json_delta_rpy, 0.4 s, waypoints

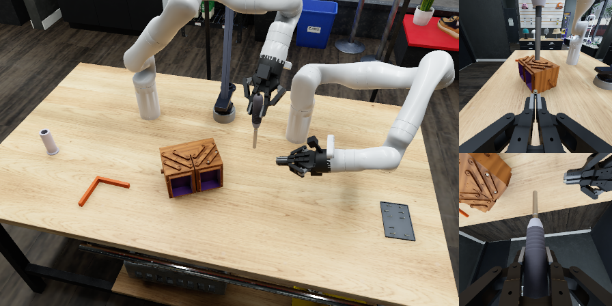R 400 195 386, 63 -14 -76, 23 97 1, 29. L 404 296 191, -1 -97 -25, -100 0 0, 2. Camera 1250 296 1046, -69 -15 -70, -22 98 1

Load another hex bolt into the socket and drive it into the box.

{"right": {"position": {"x": -0.2, "y": 0.1, "z": 0.7}, "grip": 0.00}, "left": {"position": {"x": -1.9, "y": -69.1, "z": 5.1}, "rotation": {"roll": -6.3, "pitch": 0.1, "yaw": 0.6}, "grip": 0.01}}
